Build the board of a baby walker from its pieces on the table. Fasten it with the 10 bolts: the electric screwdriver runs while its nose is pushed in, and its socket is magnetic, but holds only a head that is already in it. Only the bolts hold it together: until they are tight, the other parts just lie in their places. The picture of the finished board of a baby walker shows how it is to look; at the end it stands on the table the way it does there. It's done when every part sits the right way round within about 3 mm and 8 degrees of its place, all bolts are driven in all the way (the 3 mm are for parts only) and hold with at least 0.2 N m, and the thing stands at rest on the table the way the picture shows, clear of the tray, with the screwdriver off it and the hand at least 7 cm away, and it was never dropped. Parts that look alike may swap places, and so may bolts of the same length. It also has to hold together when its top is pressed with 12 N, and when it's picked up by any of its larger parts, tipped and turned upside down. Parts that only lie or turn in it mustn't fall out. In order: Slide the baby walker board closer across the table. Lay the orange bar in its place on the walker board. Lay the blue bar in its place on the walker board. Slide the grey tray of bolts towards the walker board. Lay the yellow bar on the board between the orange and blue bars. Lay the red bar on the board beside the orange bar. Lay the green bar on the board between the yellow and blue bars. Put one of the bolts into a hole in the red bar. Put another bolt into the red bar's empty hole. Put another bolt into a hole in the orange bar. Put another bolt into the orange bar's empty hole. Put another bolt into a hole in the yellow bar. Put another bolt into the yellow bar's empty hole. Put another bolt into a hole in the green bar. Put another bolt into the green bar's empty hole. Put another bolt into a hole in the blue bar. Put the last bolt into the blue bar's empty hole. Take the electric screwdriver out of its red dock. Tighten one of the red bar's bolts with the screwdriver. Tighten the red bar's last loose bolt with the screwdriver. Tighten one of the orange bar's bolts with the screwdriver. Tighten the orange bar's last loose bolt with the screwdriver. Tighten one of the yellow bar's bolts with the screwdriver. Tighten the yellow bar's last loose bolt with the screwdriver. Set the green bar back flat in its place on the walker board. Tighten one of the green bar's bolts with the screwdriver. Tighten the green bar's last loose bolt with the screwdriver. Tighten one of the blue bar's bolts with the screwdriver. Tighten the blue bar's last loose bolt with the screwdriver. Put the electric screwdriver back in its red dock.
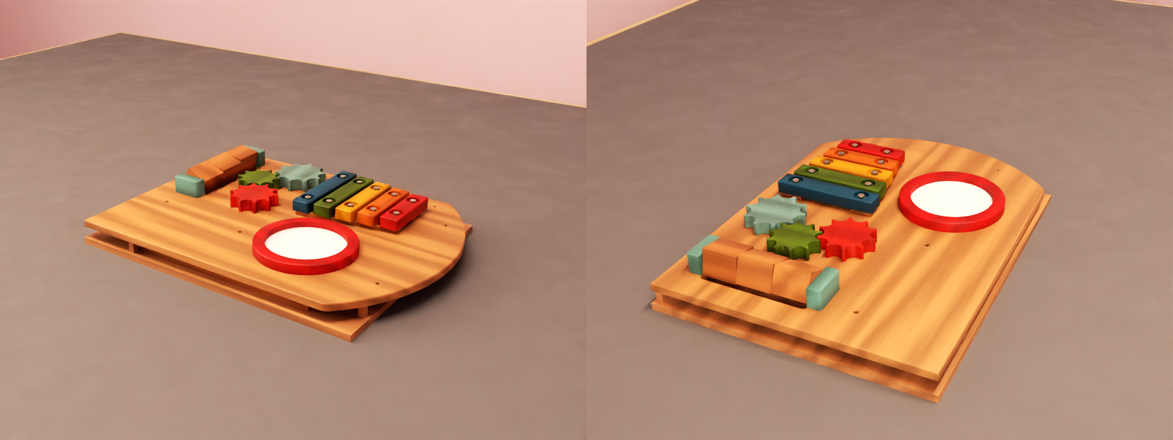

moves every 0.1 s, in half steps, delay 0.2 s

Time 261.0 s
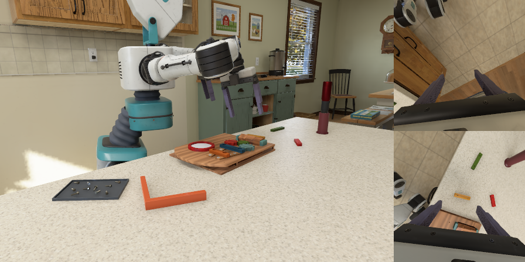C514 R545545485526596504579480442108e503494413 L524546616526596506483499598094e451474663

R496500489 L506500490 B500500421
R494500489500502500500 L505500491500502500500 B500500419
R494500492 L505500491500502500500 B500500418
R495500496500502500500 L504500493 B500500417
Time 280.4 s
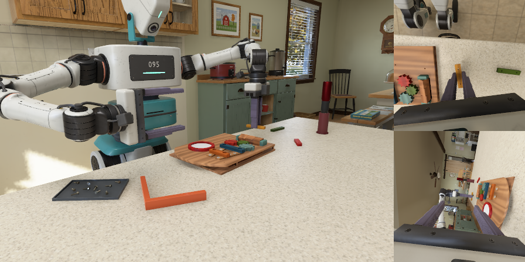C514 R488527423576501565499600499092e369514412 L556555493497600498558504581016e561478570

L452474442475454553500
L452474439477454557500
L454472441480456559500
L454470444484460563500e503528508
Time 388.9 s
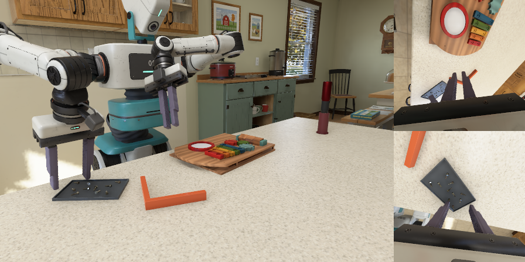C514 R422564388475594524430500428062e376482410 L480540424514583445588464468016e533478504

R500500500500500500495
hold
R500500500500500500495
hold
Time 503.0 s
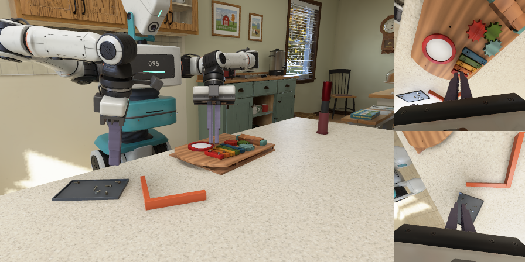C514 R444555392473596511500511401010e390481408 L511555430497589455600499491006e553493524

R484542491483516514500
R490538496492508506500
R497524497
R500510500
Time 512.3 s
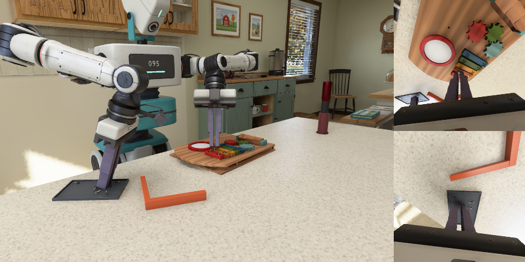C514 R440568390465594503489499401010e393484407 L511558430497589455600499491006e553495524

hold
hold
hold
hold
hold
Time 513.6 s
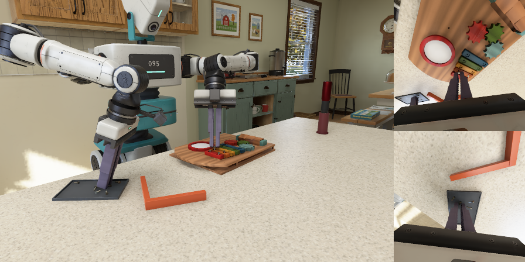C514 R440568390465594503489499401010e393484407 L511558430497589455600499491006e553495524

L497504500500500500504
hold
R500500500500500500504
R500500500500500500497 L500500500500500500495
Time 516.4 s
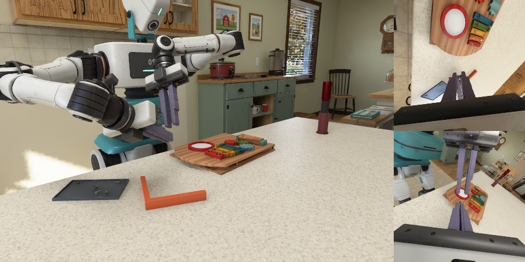C514 R481546418546547575588465467002e386507407 L481539424513583445588465469014e533478504

hold
R502502501
hold
R500500500
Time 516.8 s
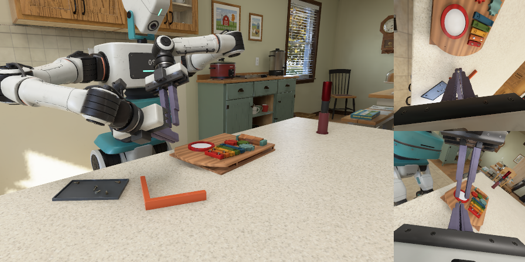C514 R483548422547547575588465467002e386507407 L481539424514583445588465469014e533478504

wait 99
L500500500500502500503
L500504497
L500510494500500500497
L499514492
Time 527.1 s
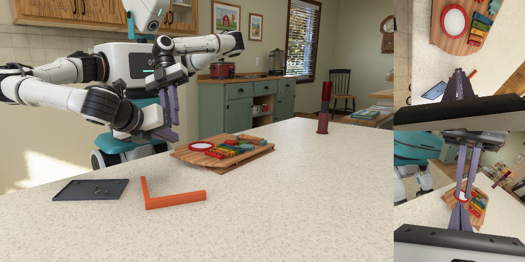C514 R483548422547547575588465467002e386507407 L481540424513583445588465468017e534478504

L499516492
L501514493
L501512493
hold
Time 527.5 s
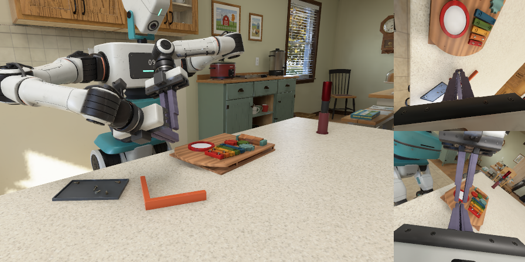C514 R483548422547547575588465467002e386507407 L481543422513583445588465468011e533480503

L501502498
L500500500500500500497
L500500500500500500504
L500500500500500500504
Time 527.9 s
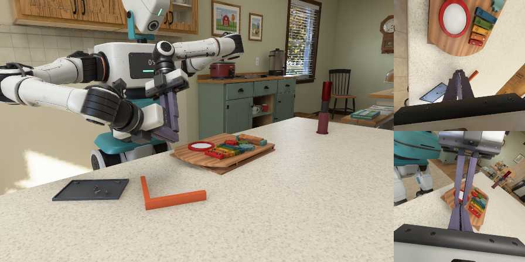C514 R483548422546547575588465467002e386507407 L481544422513583445588465468007e533480503

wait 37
R500500500500500500514
R500500500500500500507
hold
hold
hold
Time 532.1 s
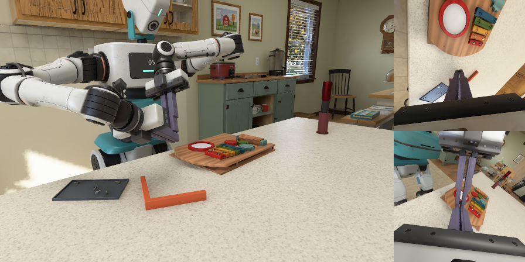C514 R483548422546547575588465467002e386507407 L481544422513583445588465468006e533480503

R500500500500500500495
R498498496 L500498500
R493496486 L497488503
R484492473500502503500 L506482505500498503500
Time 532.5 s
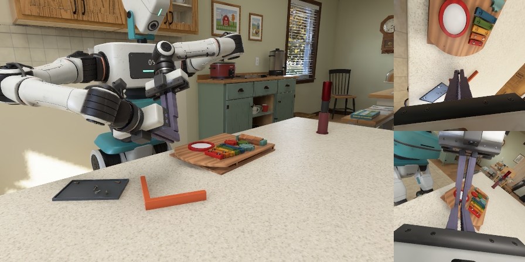C514 R483548421546547575588465467008e386507407 L481544422513583445588465468006e533480503

R470486455502508515500 L534490506502492510500
R464488444505514534500 L566502507504488517500
R466500451509524550500 L587512507506486521500
R469510465511532563500 L595518506507484522500
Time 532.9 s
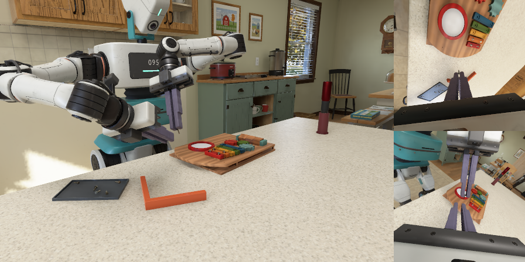C514 R476545411544553573589482459011e386504407 L491542423509585448593474473006e539481507

R470512474510536567503 L597520508507482522500
R470512476507538568500 L596520509506482521500
R469512475506540566500e506464500 L591522511505484518500
R470510474506544563500 L577524509507486517500e525528538
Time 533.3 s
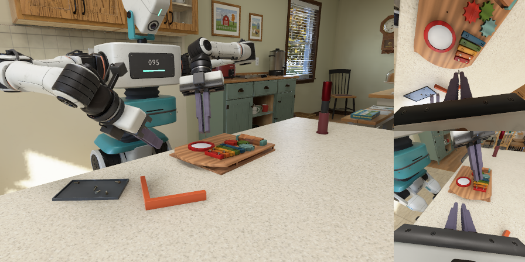C514 R470548405535566567576523439011e387498406 L509546425502588452598489484006e550487519

R469512475503546561503e507470501 L554530505505490512500
R469514475500546561503 L533536502503494505500e508526512
R469506475498550560503e507468501 L514524499
R466510475497552558495 L503518497500498500500
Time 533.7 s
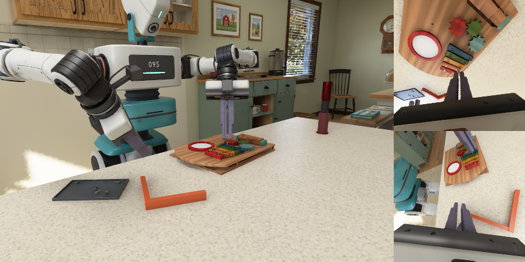C514 R462550399520579558526553419014e389491406 L522553426497589455600499491006e554494525

R467514474494552556500 L498514499
R468508472491554553500
R467506474489556552504
R466510473488556550500
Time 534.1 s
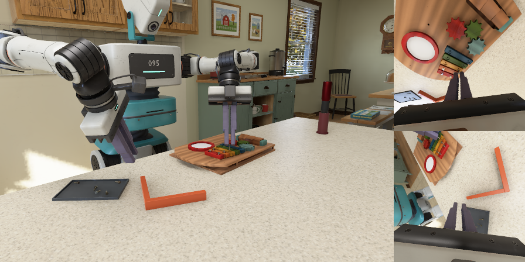C514 R454552393507588548469548418013e390486407 L522555426497590456600499492006e554494525

R467512471485556551500
R468510472482558548500
R469510475482558542500
R472516478481552537500e510482504
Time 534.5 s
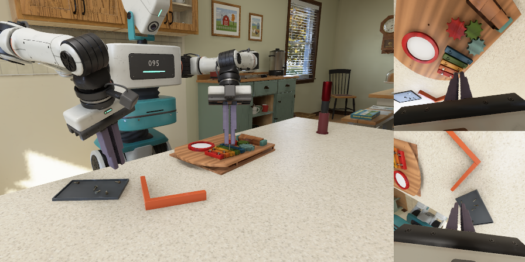C514 R447555388493592537424519438008e392482407 L522555426497590456600499492006e554494525

R480532483485536527500
R488540489491522516500
R494536495496510507500
R500524497
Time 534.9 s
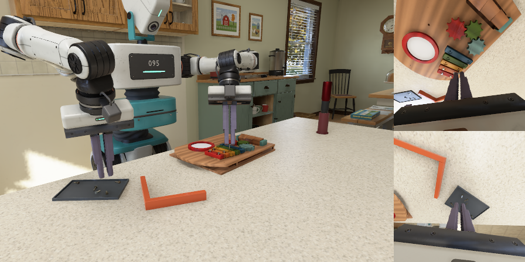C514 R443560385485594532410500457008e394481408 L522555426497590456600499492006e554494525

hold
hold
hold
R500500500
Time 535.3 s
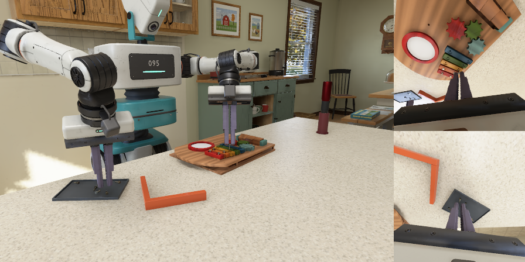C514 R443563384485594531409499458008e395482407 L522555426497590456600499492006e554494525

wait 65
R500504500 L498504499
R500512500 L500508497
R500516500 L500510497
R503516500 L501508498
R502512501e497512497 L501506498
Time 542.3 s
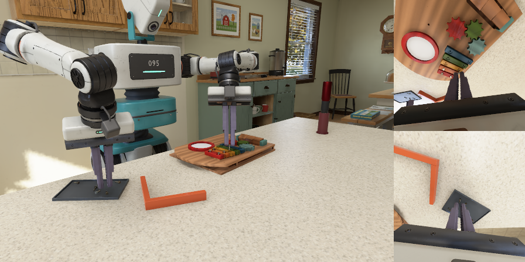C514 R443565384485594532409499458008e395483407 L522556426497590456600499492006e554495525

R500510500
R498506499 L500502500
R500502500 L502504501
hold
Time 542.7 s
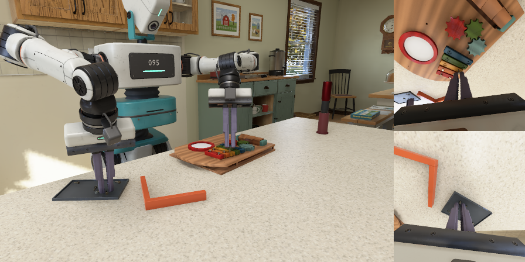C514 R443568384485594532409499458008e395485407 L522557425497590456600499492006e554495524

hold
L500502500
L498502499
L497504500
L499504502
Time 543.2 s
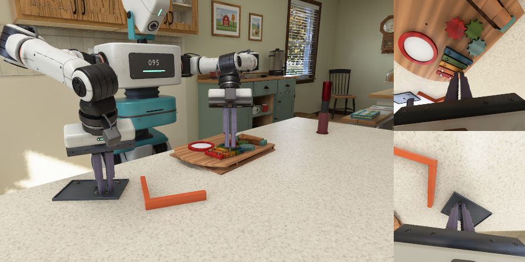C514 R443568384485594531409499458008e395485407 L522557425497590456600499492006e554495525

hold
hold
hold
hold
hold
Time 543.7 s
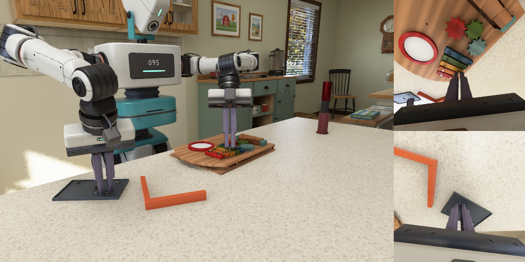C514 R443568384485594531409499458008e395485407 L522557425497589455600499492006e554495525

hold
hold
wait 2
L502502501
hold
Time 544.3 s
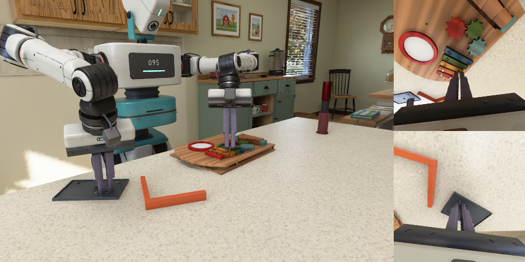C514 R443568384485594531409499458008e395485407 L522557426497589455600499492006e554495525

hold
L498502499
L498502499
hold
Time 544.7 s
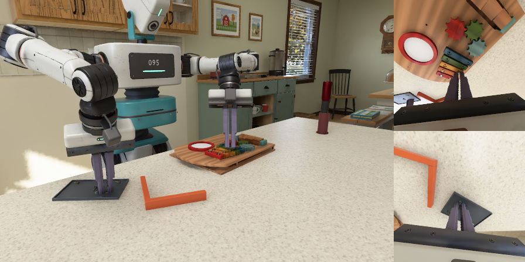C514 R443568384485594531409499458008e395485407 L522558426497590456600499492006e554495525

hold
hold
hold
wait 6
L500502500
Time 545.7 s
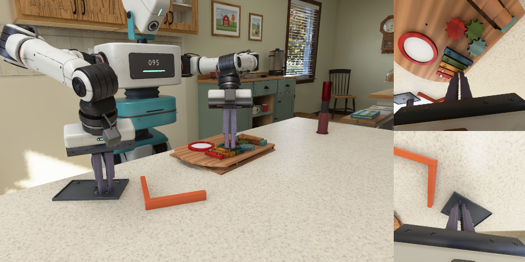C514 R443568384485594531409499458008e395485407 L522558426497590456600499492006e554495525

R500502500500500500497 L498506499500500500514
L498508499500500500504
hold
R500502500500500500504
R500502500500500500504 L500500500500500500495
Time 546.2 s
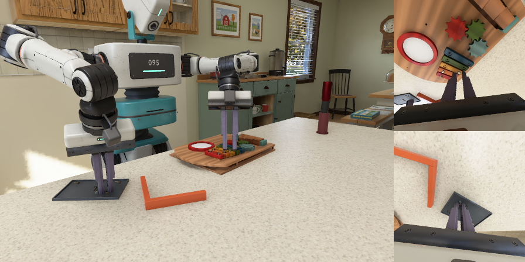C514 R443568384485594531409499458007e395485407 L522559425497590456600499492020e554496524

R500502500500500500504
L500500500500500500495
hold
hold
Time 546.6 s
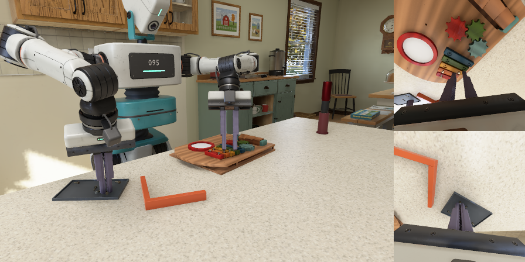C514 R443568384485594531409499458002e395485407 L522559426497590456600499492010e554496524

R500494500 L500492500500500500495
R500482500 L500480500
R504460501501494496500 L490464499498502499500
R507438504506486490500 L474452499497506495500
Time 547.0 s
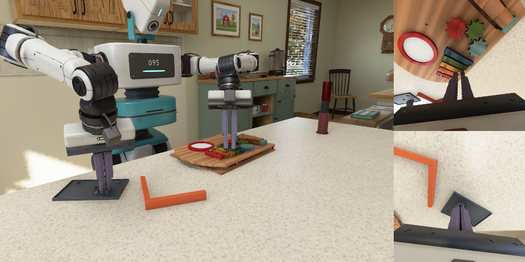C514 R443565384485594531410500457002e395485407 L522556425497589455600499492010e554495525

R515442508511472481500 L448454499496510489500
R524468515518454468500 L422468498495514482503
R530488521519444460500 L409476495493516478500
R530492524518444458500 L409474495493518478504
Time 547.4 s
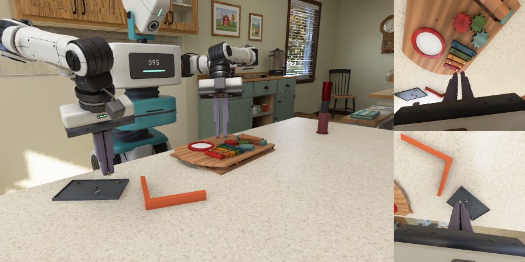C514 R447555386492593536422516440002e393483407 L511548425501588453598490485010e551489520

R531490525517444454500 L412472497494518479500
R529490525515446452500 L416476498494516479500
R527488527511446451500 L426482499495514482500
R527488527509448450500 L439486500496510486500
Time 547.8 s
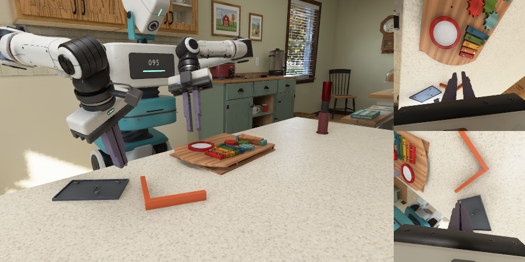C514 R454554391505588547464545419002e391487406 L492542424510585448593473473014e541482510

R529488525508448448500 L455490500498508490500
R530490524508450446500 L472494499
R530490524503452444500 L487496499498502499500
R528488522500454442500 L494498500
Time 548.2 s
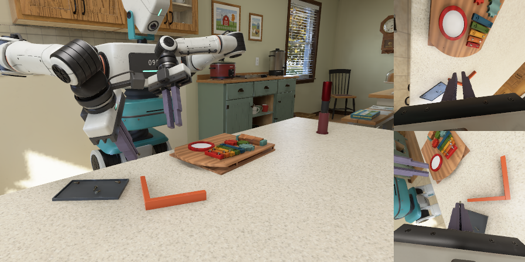C514 R461551397520579558524553419002e390492406 L481539424513583445588465469014e534478504

R528486522499454441500
R527486524499456441500
R529486525496458441500
R530488524493462438500e496518502
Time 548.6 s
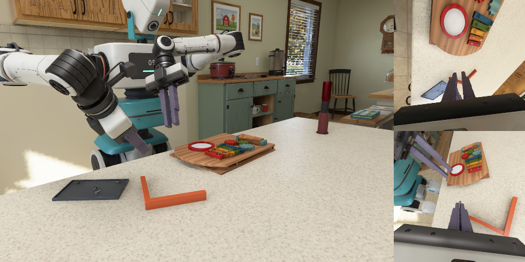C514 R467548402531570565565535432002e388498406 L481539424513582445588465469014e534478504

R528488522493464435500 Le500500500
R528486522493466435500e497526500
R532494533490470441500
R540496548489474445500
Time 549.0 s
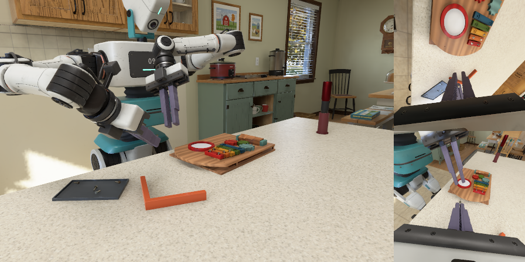C514 R474545408543554572589488456002e387503406 L481540424513582445588465468014e534479504

R538508554493482462500
R530516548497492482500
R522516538
R514510526
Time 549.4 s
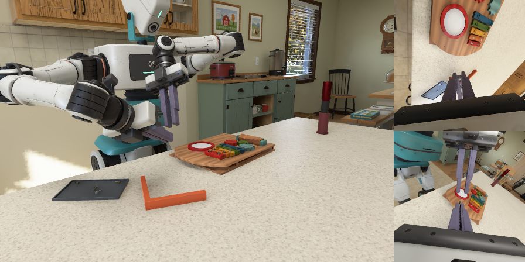C514 R481546418547547575588466467002e386508407 L481539424513582445588465468014e534479504

R508506512
hold
hold
hold
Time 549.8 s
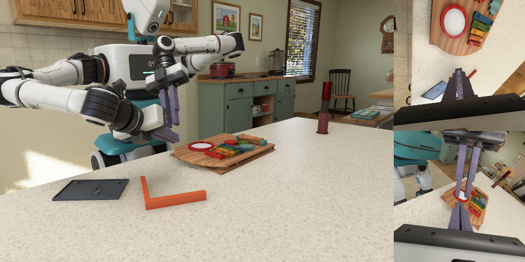C514 R483548421547547575588465467002e386509407 L481539424513582445588465468014e534479504

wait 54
L501502498501500498503
L501506496
L501512490500500500497
L501516487
L499516489
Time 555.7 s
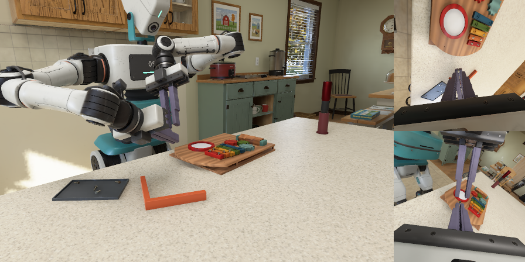C514 R483548421547547575588465467002e386509407 L481540424514583445588465468017e533479504

L499514492
L501510496
L501506498
hold
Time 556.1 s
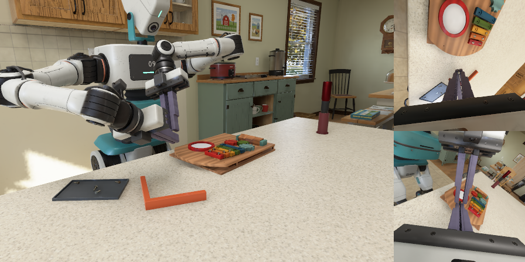C514 R483548421547547575588465467002e386509407 L481544421513583445588465468011e533481503

hold
L500500500500500500497
L500500500500500500504
hold
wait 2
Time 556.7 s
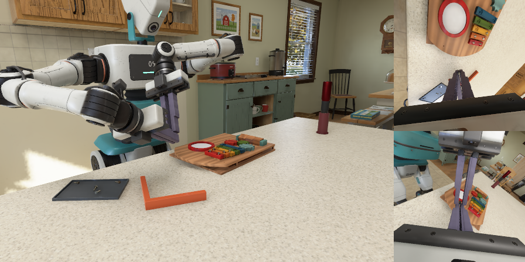C514 R483548421547547575588465467002e386509407 L481544421513583445588465468007e533481503

L500498500500500500504
hold
hold
R500500500
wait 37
R502500501500500500514
R502500501500500500508
hold
L498500499
